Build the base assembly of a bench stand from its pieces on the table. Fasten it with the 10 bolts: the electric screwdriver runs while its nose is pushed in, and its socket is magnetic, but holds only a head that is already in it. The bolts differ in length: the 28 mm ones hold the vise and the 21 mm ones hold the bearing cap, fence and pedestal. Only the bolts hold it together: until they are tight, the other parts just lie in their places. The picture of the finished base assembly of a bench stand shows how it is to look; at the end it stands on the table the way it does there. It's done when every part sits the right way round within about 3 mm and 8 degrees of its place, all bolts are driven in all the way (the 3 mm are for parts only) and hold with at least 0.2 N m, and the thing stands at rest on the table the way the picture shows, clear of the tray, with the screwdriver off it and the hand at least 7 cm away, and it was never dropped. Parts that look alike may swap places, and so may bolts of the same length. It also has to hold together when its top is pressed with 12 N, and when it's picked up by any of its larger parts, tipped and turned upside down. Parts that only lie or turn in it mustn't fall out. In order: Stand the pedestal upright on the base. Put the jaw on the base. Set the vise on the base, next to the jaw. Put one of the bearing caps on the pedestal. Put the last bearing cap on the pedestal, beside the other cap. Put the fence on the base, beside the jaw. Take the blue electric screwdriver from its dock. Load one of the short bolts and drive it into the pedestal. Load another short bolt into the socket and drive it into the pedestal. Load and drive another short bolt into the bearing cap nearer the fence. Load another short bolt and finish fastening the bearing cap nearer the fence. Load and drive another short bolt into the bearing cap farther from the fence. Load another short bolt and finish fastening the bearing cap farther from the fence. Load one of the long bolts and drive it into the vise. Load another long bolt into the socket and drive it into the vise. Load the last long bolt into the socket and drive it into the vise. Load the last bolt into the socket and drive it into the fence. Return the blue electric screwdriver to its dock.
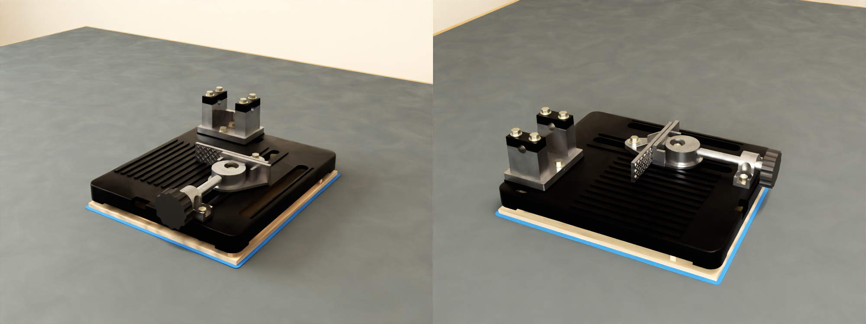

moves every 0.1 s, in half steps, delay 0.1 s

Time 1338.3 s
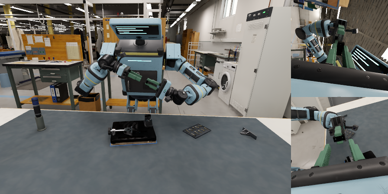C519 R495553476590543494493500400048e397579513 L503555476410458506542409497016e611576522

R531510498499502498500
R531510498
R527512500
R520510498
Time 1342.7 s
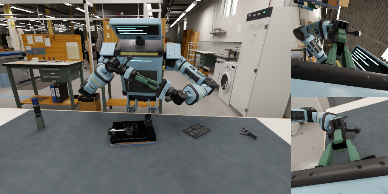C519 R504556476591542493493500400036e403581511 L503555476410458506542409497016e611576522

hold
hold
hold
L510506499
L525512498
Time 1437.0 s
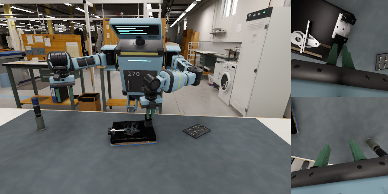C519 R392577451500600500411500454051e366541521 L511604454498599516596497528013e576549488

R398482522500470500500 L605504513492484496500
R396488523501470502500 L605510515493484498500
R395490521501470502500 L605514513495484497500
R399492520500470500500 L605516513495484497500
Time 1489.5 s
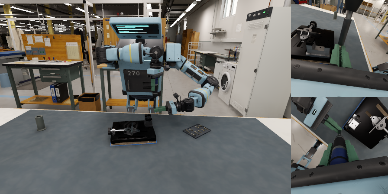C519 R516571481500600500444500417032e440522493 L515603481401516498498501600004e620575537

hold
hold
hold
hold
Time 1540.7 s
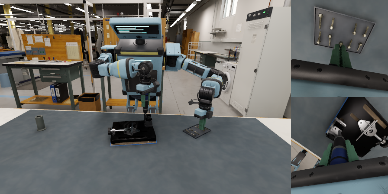C519 R501589465500600500444500417032e430542492 L584621455499600499581501558004e621558522

R500496500 L478474509501488516500
R500486500 L457464518503478530500
R500478500 L435460527505470542500
R500458500 L417462535508466552500
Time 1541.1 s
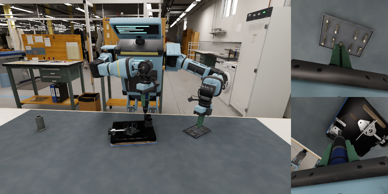C519 R501588465500600500444500417032e430541492 L579617457487599500575510565004e622557524

R501444502 L407470538512464557500
R509430508 L403476539517466560500
R518420515e516446499 L400480540519468559500
R531422530e524430503 L400482540523468560500
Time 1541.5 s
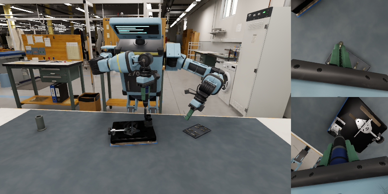C519 R502577465500600500444500417032e431536492 L560610464450587499548529583004e626558531

R546430544 L400484540528470560500
R554454552 L400484540530474560500
R555486554e542480506 L398488543531478559500
R543508543e527476506 L403486537531482557500e483554514
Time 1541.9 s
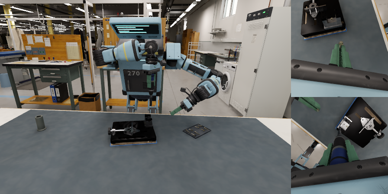C519 R511563474500600500444500417032e438524493 L538606473418557499517525595004e626563536

R526518528 L406490534532486555500
R512514511 L424492524526490542500
R503510503 L444500516520494529500
L471498507510496518500
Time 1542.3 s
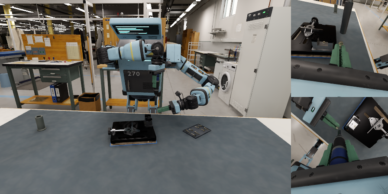C519 R517566480500600500444500417032e442522494 L519604480403523499500506600004e621576539

L489500504
hold
hold
hold
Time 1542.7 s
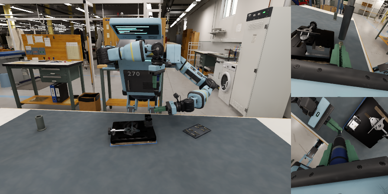C519 R518566480500600500444500417032e442522494 L515603481401515498498501600004e619580540

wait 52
R496502501
R492508502
R490512503
R491510505
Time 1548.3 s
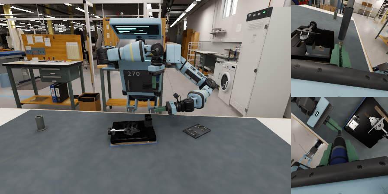C519 R517567481500600500444500417032e441523493 L515603481401515498498501600004e619580540

R495508504
R499506503
R500506500
R500506500
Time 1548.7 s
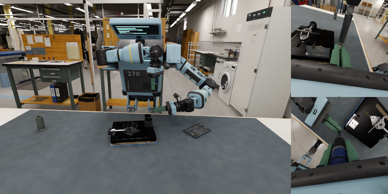C519 R516569481500600500444500417032e440524493 L515603481401515498498501600004e619580540

R500508500 L500498500
R500510500
R500510500
hold
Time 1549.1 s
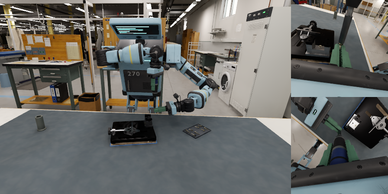C519 R516570481500600500444500417032e440525493 L515604481401516498498501600004e619580540

hold
L500494500
hold
hold
hold
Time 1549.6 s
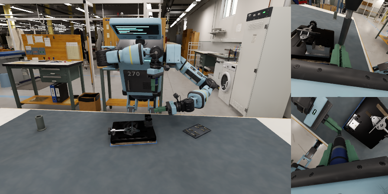C519 R516571481500600500444500417032e440525493 L515604481401516498498501600003e619580540

Re508558498
hold
hold
hold
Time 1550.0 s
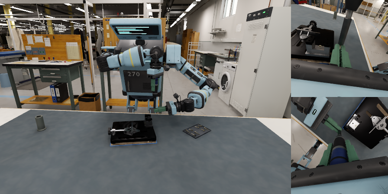C519 R516571481500600500444500417032e441533493 L515604481401516498498501600003e619580540

hold
hold
R500504500
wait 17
L500498500500500500514
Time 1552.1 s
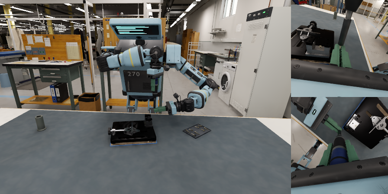C519 R516571481500600500444500417032e441533493 L515604481401516498498501600003e619580540

L500498500500500500509
hold
hold
L503500501
R500492500 L517498501
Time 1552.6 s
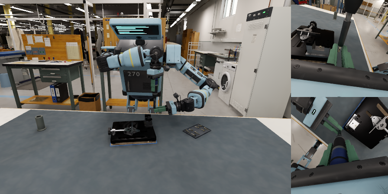C519 R516571481500600500444500417032e441533493 L515603481401516498498501600012e619580539

R497484499e496478501 L536492501497500499500
R493476490e492462501 L553480496490502482500
R486476475 L565470488480506464500
R474484452 L580478481472512452500
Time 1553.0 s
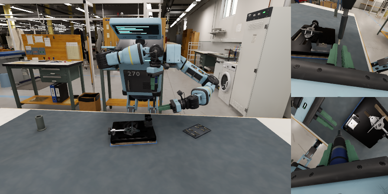C519 R515568480500600500444500417032e440529493 L524600481403524498499506600012e623575541

R465494438 L593492477468514447500
R466520439 L601508474470518445500
R472542452 L605516473472520444500
R483550474e487520498 L607522474476524445500
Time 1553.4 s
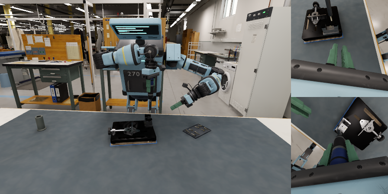C519 R508570468500600500444500417032e437529492 L544599476420559499517526595012e630559540

R493548492 L609524474478526444500
R500540500 L609528474480528445500
R501532502 L610532475482530445500
R500514500 L609538474485532446500
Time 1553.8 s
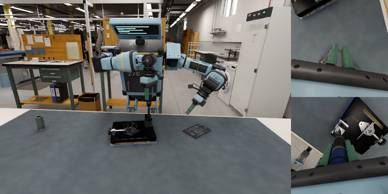C519 R507580466500600500444500417032e435534492 L568605470450586499546527584012e631553539

R500504500 L605542473489534445500
L595550476492532448500
L580554481496530453500
L555548489497522465500
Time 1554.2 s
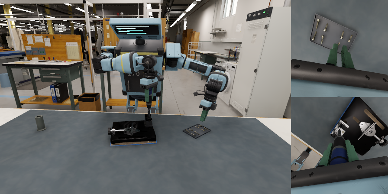C519 R507581465500600500444500417032e435535492 L590614464486599499572510569012e629554535

L530538495500514479500
L512522498
L502508499499502496500
hold
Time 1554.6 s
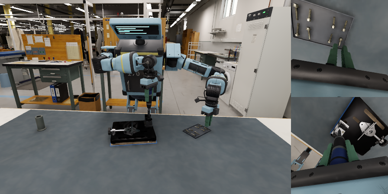C519 R507581465500600500444500417032e435535492 L596620463499600500578501562012e628556533

hold
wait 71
R500500500
R500502500
R500506500
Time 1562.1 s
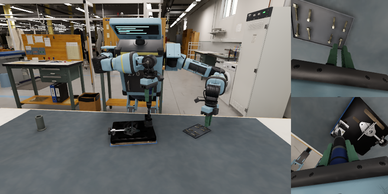C519 R507581465500600500444500417032e435535492 L596620463500600499578500562012e628556533

hold
R500504500
R500502500
R500504500
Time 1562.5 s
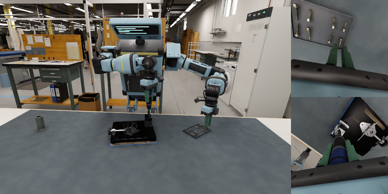C519 R507583465500600500444500417032e435536492 L596620463500600499578500562012e628556533

R500504500
R500506500
R500504500
R500504500
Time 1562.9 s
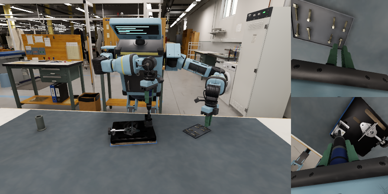C519 R507584465500600500444500417032e435536492 L596620463500600499578500562012e628556533

R500506500
R500506500
R500506500
R500504500
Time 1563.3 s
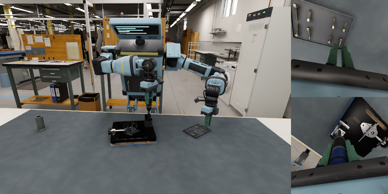C519 R507586465500600500444500417032e435537492 L596621463500600499578500562012e628556533

R500504500
R500504500
hold
R500498500
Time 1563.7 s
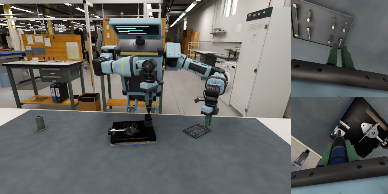C519 R507587465500600500444500417032e435538492 L596620463500600499578500562012e628556533

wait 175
R500500500
R500506500
R500514500
R500518500
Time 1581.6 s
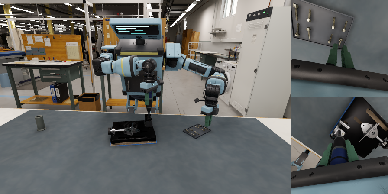C519 R507587465500600500444500417032e435538492 L596620463500600499578500562012e628556533

R500516500
R500512500
hold
hold
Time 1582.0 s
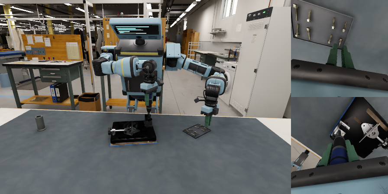C519 R507588466500600500444500417032e435539492 L596620463500600499578500562012e628556533

hold
hold
hold
Re503536503
